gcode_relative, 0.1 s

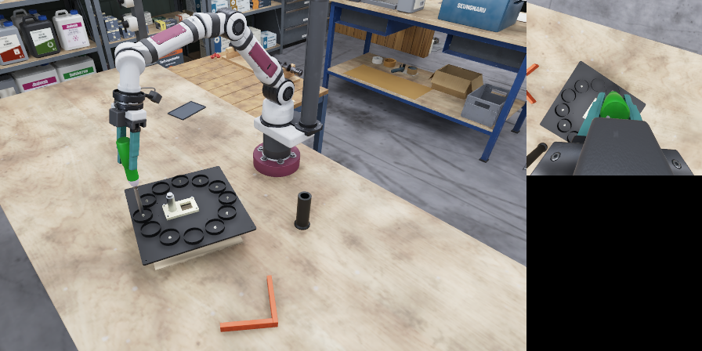R 534 19 272, 27 5 -96, 18 -98 0, 34. Camera 798 796 810, -54 -58 -61, -74 67 1

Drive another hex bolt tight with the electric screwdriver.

G91 G1 X0.0 Y0.7 Z-0.5 A0.0 B0.0 C0.0 S24.3
